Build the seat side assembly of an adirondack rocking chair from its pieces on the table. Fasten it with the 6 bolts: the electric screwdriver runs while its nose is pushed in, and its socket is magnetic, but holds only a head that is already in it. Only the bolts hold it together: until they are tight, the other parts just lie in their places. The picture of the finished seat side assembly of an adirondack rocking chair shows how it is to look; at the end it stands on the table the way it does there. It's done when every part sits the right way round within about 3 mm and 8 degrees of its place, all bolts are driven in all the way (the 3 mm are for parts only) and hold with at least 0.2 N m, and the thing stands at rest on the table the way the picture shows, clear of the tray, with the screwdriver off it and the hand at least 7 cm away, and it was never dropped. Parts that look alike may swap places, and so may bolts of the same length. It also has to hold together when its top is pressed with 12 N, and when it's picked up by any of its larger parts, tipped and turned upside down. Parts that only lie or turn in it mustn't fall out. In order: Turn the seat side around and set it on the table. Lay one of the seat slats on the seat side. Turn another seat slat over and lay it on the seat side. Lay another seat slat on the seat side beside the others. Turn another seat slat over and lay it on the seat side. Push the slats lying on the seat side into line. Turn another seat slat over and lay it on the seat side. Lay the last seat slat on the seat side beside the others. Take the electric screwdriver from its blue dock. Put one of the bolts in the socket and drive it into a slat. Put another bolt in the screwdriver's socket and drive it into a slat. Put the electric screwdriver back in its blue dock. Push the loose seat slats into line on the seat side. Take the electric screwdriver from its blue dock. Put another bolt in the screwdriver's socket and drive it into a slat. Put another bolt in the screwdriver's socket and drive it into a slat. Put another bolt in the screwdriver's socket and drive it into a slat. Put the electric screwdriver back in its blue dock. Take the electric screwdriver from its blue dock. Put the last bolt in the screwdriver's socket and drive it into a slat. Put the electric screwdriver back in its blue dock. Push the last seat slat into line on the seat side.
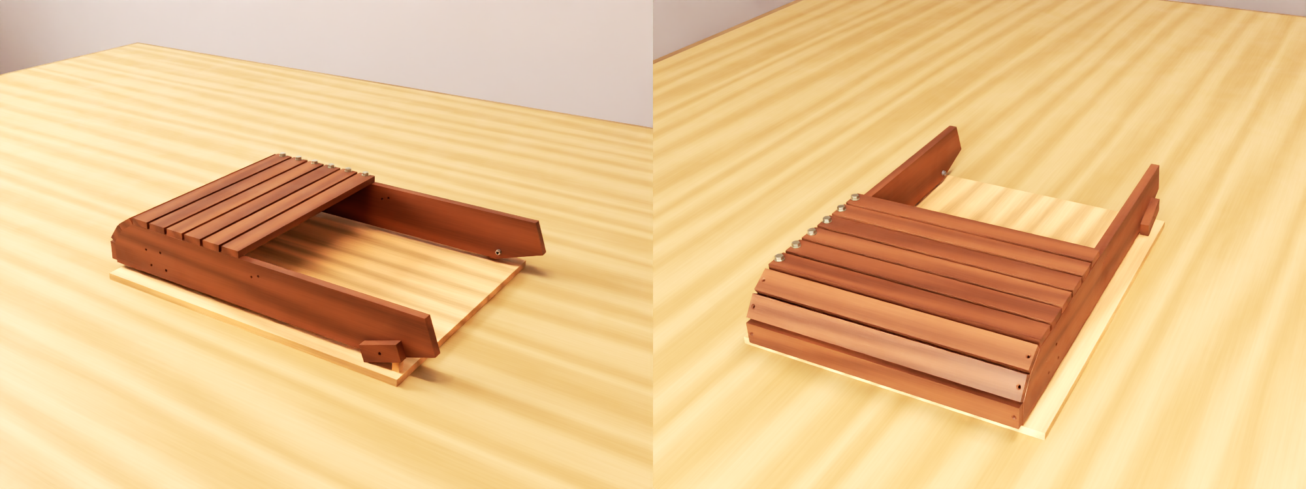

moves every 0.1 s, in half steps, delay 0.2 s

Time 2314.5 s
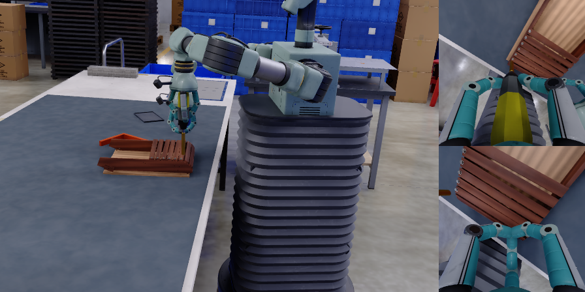C520 R473643667500598479509521597000t500494632i505502632m494504632e476575749 L476616631500600498413501549026t500520644i512483643m478498643e506555569

R513526487512520498500
R507522497
R506514501
R504506502
hold
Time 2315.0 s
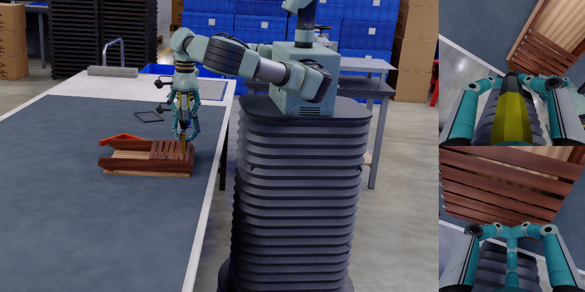C520 R475649664500599489525511596000t500494632i505502632m494504632e474576739 L476616631500600498413501549026t500520644i512483643m478498643e506555569

hold
hold
hold
hold
Li474523479
hold
hold
hold
Lm533509481
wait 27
Lt500477487
hold
Lm533508481
hold
hold
hold
hold
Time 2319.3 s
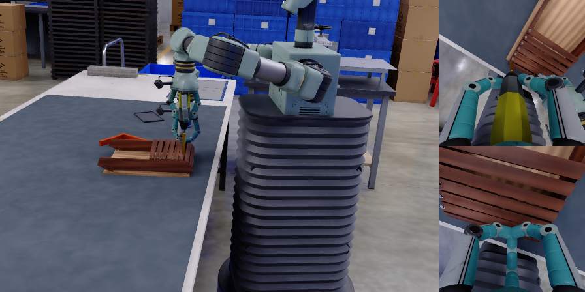C520 R475649664500599489525511596000t500494632i505502632m494504632e474576739 L476616631500600498413501549026t500520644i512482644m478498643e506555569

hold
hold
hold
hold
hold
hold
hold
hold
hold
hold
hold
hold
hold
hold
hold
hold
hold
hold
hold
hold
hold
hold
hold
hold
hold
hold
hold
hold
hold
hold
Li474523478
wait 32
L500496503
L497500503
L493504501
L492510499
L492510499
L493506501
L497502503
L500500503
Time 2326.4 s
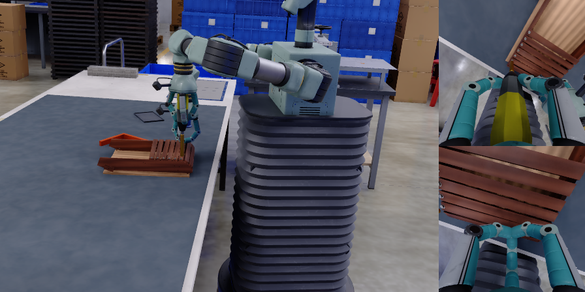C520 R475649664500599489525511596000t500494632i505502632m494504632e474577739 L474619631500600498413501549026t500520644i512482644m478498643e505556569

L504502502
L503502500
L503502500
L501502502
L503500503
